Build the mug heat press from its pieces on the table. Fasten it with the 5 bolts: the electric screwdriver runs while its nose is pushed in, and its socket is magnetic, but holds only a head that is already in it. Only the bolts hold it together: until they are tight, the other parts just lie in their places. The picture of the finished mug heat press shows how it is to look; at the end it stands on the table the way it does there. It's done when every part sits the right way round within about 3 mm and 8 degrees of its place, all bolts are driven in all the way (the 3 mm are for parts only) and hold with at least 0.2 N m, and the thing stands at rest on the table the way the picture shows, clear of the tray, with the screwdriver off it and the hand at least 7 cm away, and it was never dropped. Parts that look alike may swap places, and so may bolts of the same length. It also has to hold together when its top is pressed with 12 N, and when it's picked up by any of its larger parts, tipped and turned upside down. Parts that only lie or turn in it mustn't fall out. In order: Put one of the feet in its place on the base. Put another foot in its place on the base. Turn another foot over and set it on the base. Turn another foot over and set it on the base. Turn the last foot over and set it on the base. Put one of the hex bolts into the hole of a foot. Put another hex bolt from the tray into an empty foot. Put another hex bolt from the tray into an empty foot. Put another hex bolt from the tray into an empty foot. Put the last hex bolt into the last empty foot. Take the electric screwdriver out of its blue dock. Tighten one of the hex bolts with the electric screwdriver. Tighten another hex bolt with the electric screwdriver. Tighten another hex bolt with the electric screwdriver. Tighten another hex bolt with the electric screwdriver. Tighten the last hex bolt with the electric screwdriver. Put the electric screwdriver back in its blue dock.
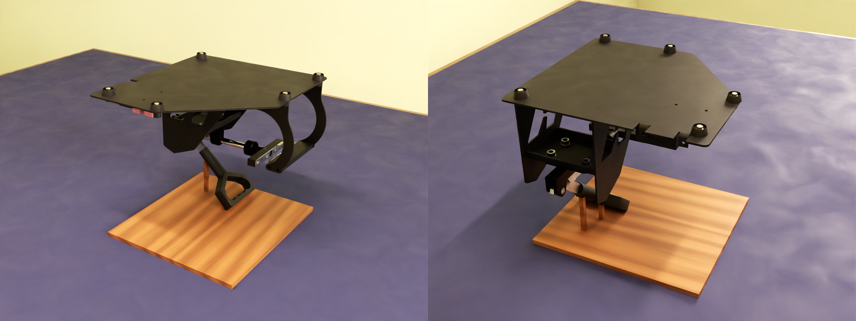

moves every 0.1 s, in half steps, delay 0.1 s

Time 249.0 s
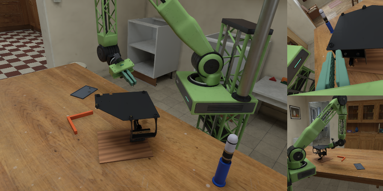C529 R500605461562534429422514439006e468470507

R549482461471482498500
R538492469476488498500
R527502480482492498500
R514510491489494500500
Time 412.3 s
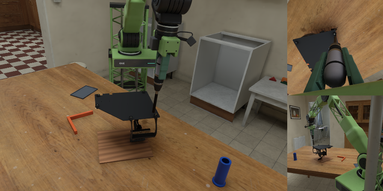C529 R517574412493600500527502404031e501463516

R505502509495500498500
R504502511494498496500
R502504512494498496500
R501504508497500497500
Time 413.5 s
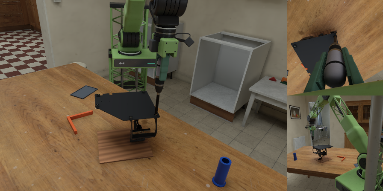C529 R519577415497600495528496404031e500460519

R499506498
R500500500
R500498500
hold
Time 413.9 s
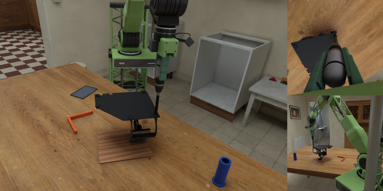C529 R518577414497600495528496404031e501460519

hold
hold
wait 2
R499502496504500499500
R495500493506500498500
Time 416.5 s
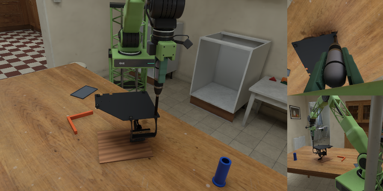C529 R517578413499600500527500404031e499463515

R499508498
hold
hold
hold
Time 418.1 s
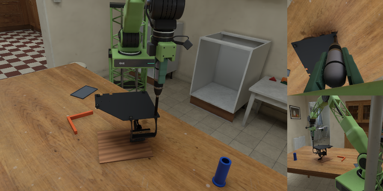C529 R518578413499600500527501404031e500464515

hold
hold
R498508501
hold
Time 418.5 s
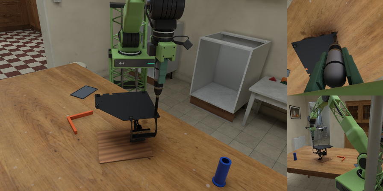C529 R518579413500600500528500404031e499464515

hold
hold
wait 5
R500500500
R500488500
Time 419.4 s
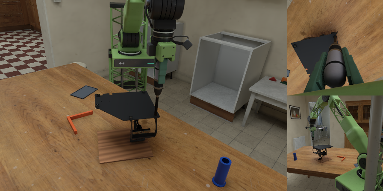C529 R517579413500600500527500404031e499463515

R506482498500494500500
R516478492500484500500
R529484487500474500500
R537500484502468499500
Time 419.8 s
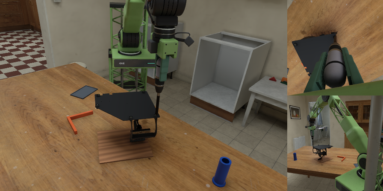C529 R520575411499600500535500406031e501464515

R540508481502466499500
R540510481500464500500
R542512480500464500500
R544514480500464500500
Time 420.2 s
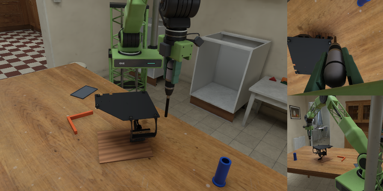C529 R529577408500600501559501419031e506469510

R547516476500464500500
R547516478500466500500
R547514478500466500500
R547512478500464500500
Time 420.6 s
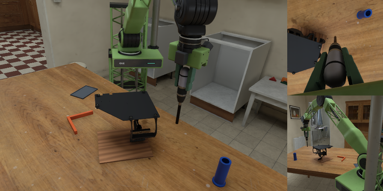C529 R539580403499600501578501438031e512475505

R545514477500464500500
R546514479500464500500
R546514479499466498500
R546514479499466498500
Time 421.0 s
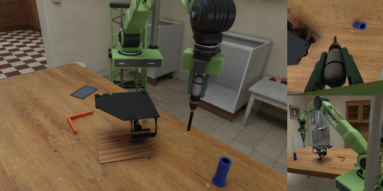C529 R549584398499600501592501462031e519482501

R545516477500464500500
R549514476498464501500
R549516478498464501500
R547516478500464500500
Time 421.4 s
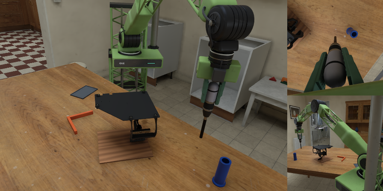C529 R559587393499600500599501488031e525490496

R546516479500466500500
R543514478500466500500
R542512480500464500500
R539514479500464500500
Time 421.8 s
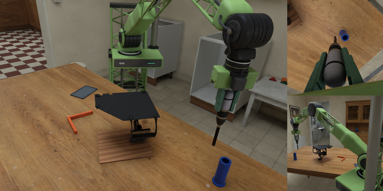C529 R569591388499600500599501515031e531499492

R537514484499466498500
R533516486497470499500
R526520488498478501500
R516524492500486500500
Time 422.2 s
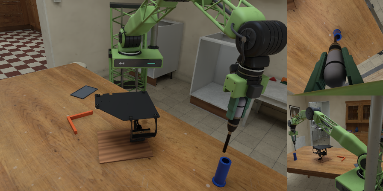C529 R576594385500600500593500537031e535505489

R507518495500492500500
R501510497
R502506499
R500502500
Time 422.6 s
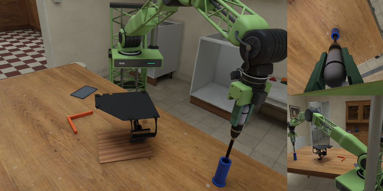C529 R578598384499600499590501543031e537509488

hold
hold
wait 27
R500500500
R500506500499498498500
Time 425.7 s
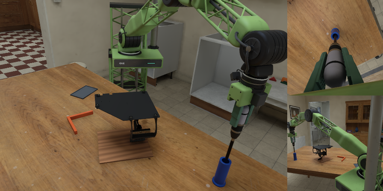C529 R578599384499600499590501543031e537509488

R498514501
R498518501497500499500
R500528500
R502542499
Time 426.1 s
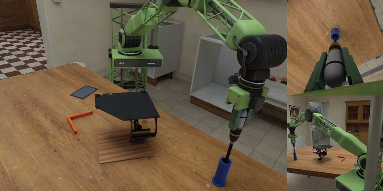C529 R578602384500600498590500544031e537509488

R502556499
R500566500
R500564500
R500562500
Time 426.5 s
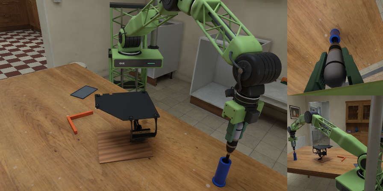C529 R578617384500600498590501544031e538515485

R499548503
R500530500
R500520500
R500514500
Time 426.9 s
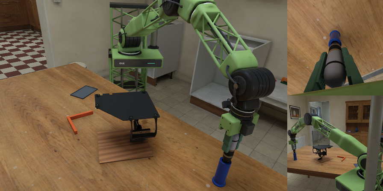C529 R578626384500600498590501543031e538518483

R500506500
R500502500
R500502500
hold
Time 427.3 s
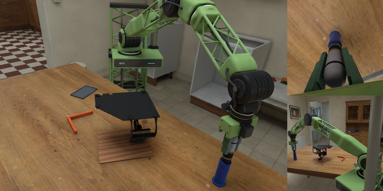C529 R578627384500600498590501544031e539519483

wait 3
R499502498500500500515
hold
R500502500
hold
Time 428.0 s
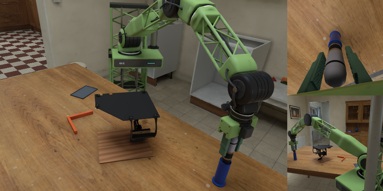C529 R578627384500600499590501544046e539519483

R500496500
R500490500
R500478500
R500462500
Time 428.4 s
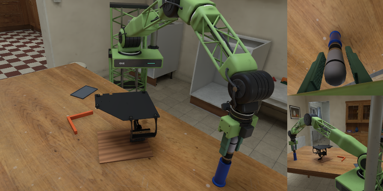C529 R578625384500600498590501544046e538518483

R500446500
R500434500
R500430500
R500436500
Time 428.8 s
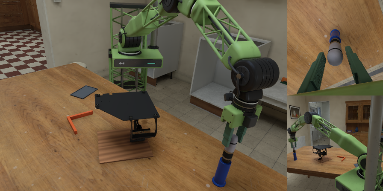C529 R578613384500600498590501544046e537512486

R502446499
R500462500
R500478500
R499490498
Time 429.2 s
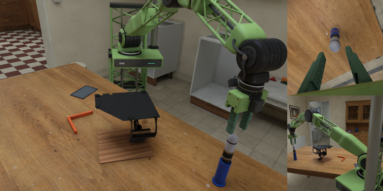C529 R578603384500600498590501544046e537509488

hold
hold
hold
hold
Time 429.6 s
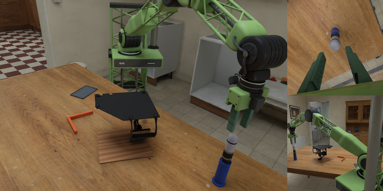C529 R578602384500600498590501544046e537509487

hold
hold
hold
hold
